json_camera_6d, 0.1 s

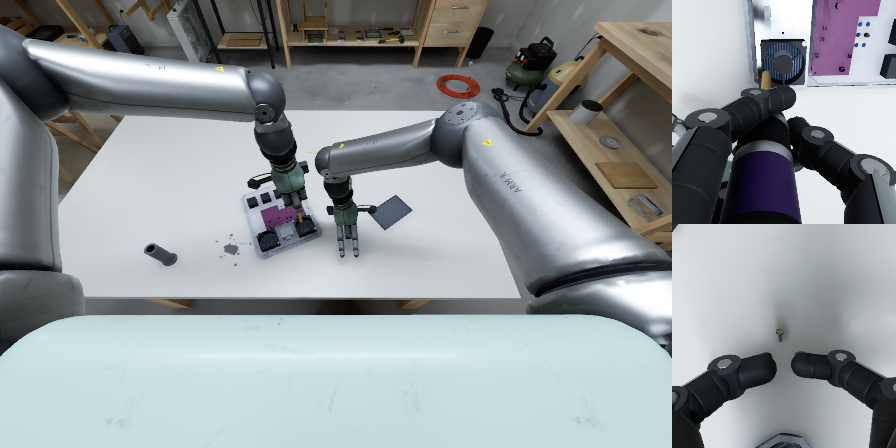R 53 20 789, 21 56 80, -8 83 -55, 9, tips 0 -14 129, 23 103 129, 0 12 131, -23 102 130. L -119 -76 652, 1 43 90, -34 -85 41, 24, tips 0 9 144, 23 -2 147, 0 -33 146, -23 10 140. Base. Head 0 60. Camera 747, 0 -49 -87
{"right": {"position": [0.053, 0.020, 0.789], "rotation": [0.975, -0.047, -0.218, -0.084, 0.828, -0.554], "gripper": 0.009, "thumb": [0.000, -0.014, 0.129], "index": [0.023, 0.103, 0.129], "middle": [0.000, 0.012, 0.131], "ring": [-0.023, 0.102, 0.130]}, "left": {"position": [-0.119, -0.076, 0.652], "rotation": [-0.940, 0.310, -0.139, -0.340, -0.849, 0.405], "gripper": 0.024, "thumb": [0.000, 0.009, 0.144], "index": [0.023, -0.002, 0.147], "middle": [0.000, -0.033, 0.146], "ring": [-0.023, 0.010, 0.140]}, "base": [0.000, 0.000, 0.000], "head": [-0.002, 1.049]}

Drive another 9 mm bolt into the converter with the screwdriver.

{"right": {"position": [0.053, 0.022, 0.793], "rotation": [0.975, -0.048, -0.218, -0.084, 0.828, -0.554], "gripper": 0.008, "thumb": [0.000, -0.014, 0.129], "index": [0.023, 0.102, 0.129], "middle": [0.000, 0.013, 0.131], "ring": [-0.023, 0.103, 0.130]}, "left": {"position": [-0.119, -0.077, 0.652], "rotation": [-0.941, 0.310, -0.140, -0.340, -0.848, 0.406], "gripper": 0.009, "thumb": [0.000, -0.010, 0.134], "index": [0.023, -0.001, 0.146], "middle": [0.000, -0.006, 0.138], "ring": [-0.023, 0.011, 0.139]}, "base": [0.000, 0.000, 0.000], "head": [-0.002, 1.049]}
